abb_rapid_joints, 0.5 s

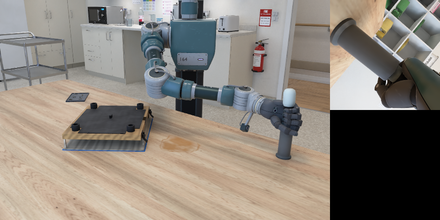R joints 65 -8 -89 71 -19 -34 -6, 614 344 119, 99 15 -6, -16 98 -12, 0, tips 34 61 105, 20 38 70, 6 37 71, -10 34 67, -22 33 65. Torso joints 593. Base. Camera 1503 77 472, -94 -12 -32, -13 99 -1
MoveAbsJ [64.8,-8.1,-89.3,71.3,-18.7,-34.1,-6.3], vmax, fine, tool0;
g_MoveTo 0.0;
Set_thumb [33.9,61.2,105.0];
Set_index [20.2,38.1,70.0];
Set_middle [5.6,37.3,70.9];
Set_ring [-9.5,33.8,66.7];
Set_little [-21.9,33.4,64.7];
Set_torso [592.6];
Set_base [0.0,0.0,0.0];

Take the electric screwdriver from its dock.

MoveAbsJ [64.8,-8.0,-89.5,72.1,-18.3,-34.5,-6.5], vmax, fine, tool0;
Set_thumb [34.3,64.7,102.5];
Set_index [20.9,45.7,58.6];
Set_middle [5.7,40.5,60.2];
Set_ring [-10.4,38.6,54.8];
Set_little [-21.8,40.0,50.5];
Set_base [-0.3,-0.1,0.0];
